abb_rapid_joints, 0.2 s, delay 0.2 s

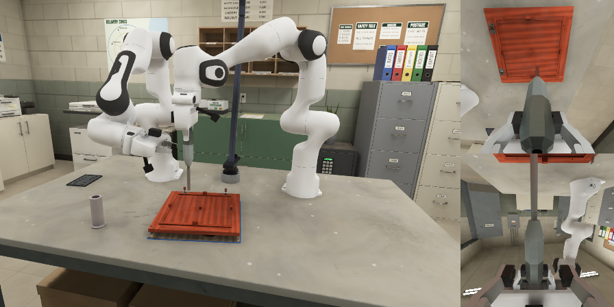R joints 15 1 -8 143 81 83 -145, 455 -121 271, -17 97 -20, -99 -17 -1, 56. L joints 17 6 31 114 -4 61 -31, 450 -60 318, 0 0 -100, 99 16 0, 34. Camera 1290 263 494, -95 -20 -25, -21 98 3
T_ROB_R: MoveAbsJ [15.1,1.2,-8.4,143.5,80.9,82.6,-144.7], vmax, fine, tool0;
T_ROB_R: g_MoveTo 55.6;
T_ROB_L: MoveAbsJ [17.1,5.8,30.9,114.3,-3.5,60.6,-31.3], vmax, fine, tool0;
T_ROB_L: g_MoveTo 34.2;

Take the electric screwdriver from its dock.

T_ROB_R: MoveAbsJ [9.6,-5.2,-12.9,148.8,65.6,79.1,-143.7], vmax, fine, tool0;
T_ROB_R: g_MoveTo 11.1;
T_ROB_L: MoveAbsJ [18.7,7.5,31.7,105.8,-4.4,67.8,-29.1], vmax, fine, tool0;
T_ROB_L: g_MoveTo 0.0;
